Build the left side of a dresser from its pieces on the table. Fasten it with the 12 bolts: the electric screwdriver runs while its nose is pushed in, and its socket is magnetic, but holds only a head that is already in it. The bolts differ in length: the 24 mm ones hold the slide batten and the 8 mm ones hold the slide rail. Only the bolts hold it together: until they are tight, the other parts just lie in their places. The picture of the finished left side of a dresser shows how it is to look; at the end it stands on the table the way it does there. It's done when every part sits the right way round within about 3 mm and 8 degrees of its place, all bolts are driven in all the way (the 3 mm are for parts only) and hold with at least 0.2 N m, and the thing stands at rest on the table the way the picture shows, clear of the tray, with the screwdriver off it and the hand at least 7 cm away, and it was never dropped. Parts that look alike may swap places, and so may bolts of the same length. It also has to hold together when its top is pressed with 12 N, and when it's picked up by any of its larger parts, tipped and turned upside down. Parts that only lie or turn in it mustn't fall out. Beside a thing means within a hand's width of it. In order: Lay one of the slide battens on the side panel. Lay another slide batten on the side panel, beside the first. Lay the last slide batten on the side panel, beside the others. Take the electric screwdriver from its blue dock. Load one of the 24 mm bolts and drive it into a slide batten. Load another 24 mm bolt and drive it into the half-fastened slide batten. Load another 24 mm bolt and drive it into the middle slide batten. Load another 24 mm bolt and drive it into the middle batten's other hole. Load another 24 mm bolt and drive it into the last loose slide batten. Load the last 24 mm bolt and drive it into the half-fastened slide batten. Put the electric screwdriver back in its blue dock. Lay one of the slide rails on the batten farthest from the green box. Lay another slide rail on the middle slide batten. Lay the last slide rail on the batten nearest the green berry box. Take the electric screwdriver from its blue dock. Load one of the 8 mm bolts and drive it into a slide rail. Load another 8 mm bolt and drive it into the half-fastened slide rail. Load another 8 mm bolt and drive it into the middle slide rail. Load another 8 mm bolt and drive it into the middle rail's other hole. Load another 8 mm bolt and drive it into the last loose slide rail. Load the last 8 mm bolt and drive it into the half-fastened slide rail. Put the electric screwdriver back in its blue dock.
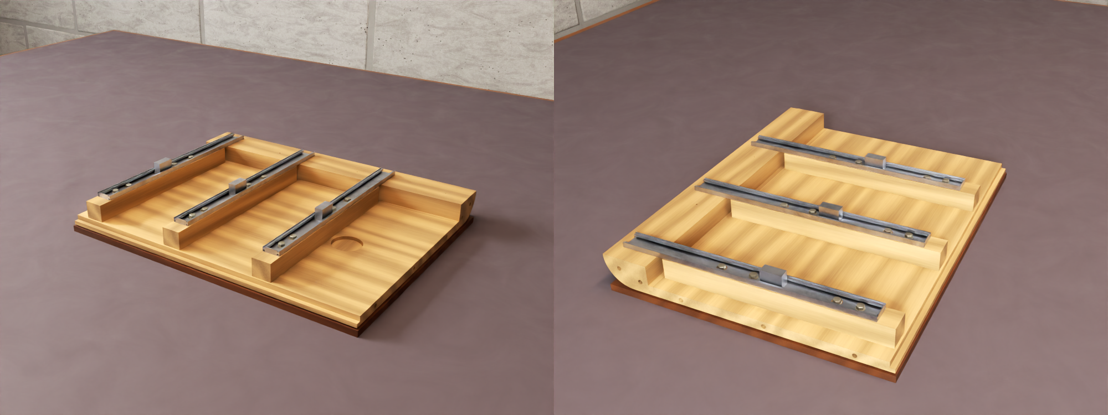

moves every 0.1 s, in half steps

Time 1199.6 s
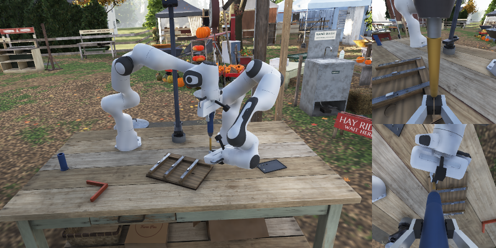C523 R526622557500600501443501418032e421550611 L526670557436519574576500565002e603573588

R498498498
R500498498
hold
R500502500
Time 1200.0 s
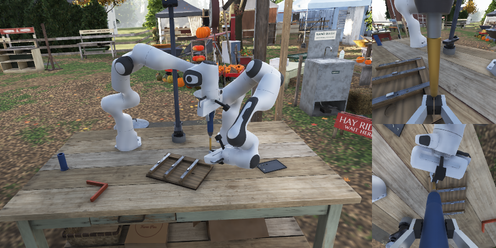C523 R526621557500600501443501418032e421550611 L526670557436519574576500565002e603573588

L500498500
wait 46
R500500500 L500498500502500500515
L500498500502500500512
hold
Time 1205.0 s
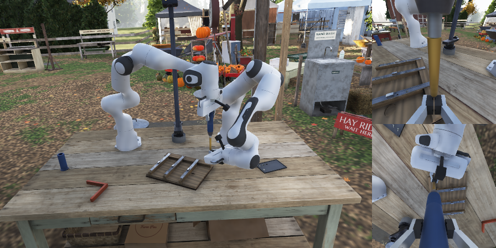C523 R526621557500600501443501418032e421550611 L526670557436519574576499565004e603573588

L500500500
hold
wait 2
R500496500
L502500498
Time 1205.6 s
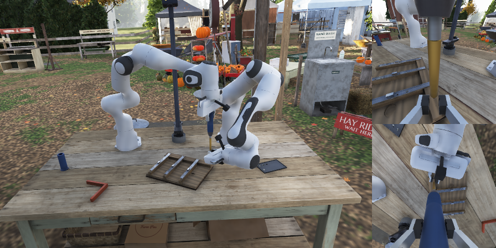C523 R526621557500600501443501418032e421550611 L526670557436518574576499565014e603573588

R500494500 L512496487
R498492500 L525490473498500500500
R489492507 L547484455491500495500
R474492515 L567480443483498488496
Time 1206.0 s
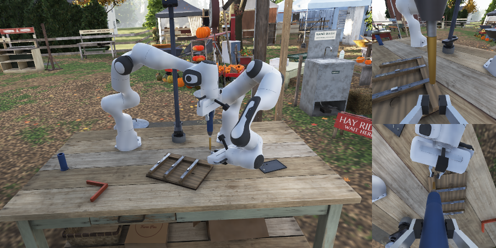C523 R525620557500600501443501418032e420549612 L531668552436521574576500565014e604572588

R450498516 L577476438470494482500e500458534
R426504510 L581476443458492479500
R409508502 L586482453450488478500
R402510495 L586492467446486482500
